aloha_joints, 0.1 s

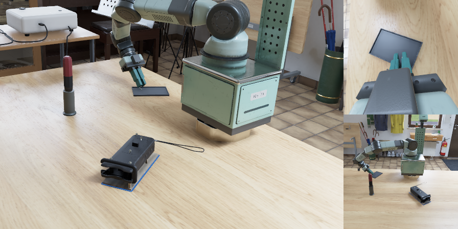R joints 64 86 -47 68 44 90 154, 22 -464 790, -3 68 -73, 100 4 0, 10. Camera 1019 914 1405, -59 -70 -40, -78 63 6
[1.112, 1.506, -0.815, 1.178, 0.766, 1.574, 2.684, 0.11]

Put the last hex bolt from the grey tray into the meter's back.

[1.111, 1.506, -0.814, 1.180, 0.767, 1.569, 2.681, 0.11]
